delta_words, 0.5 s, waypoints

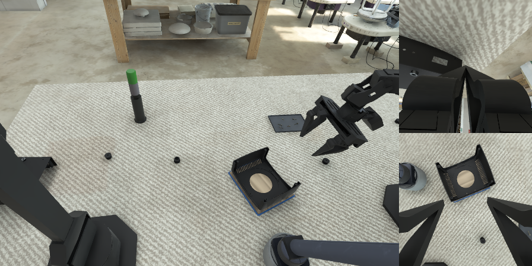R 315 433 383, -37 93 -6, -14 0 99, 66. L -566 564 251, -22 87 44, -89 0 -45, 0. Camera 625, 3 73 68, 100 -5 0

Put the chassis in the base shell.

R left 1 down 1 away 1 tipaway 0 L right 1 down 7 near 1 tipaway 0
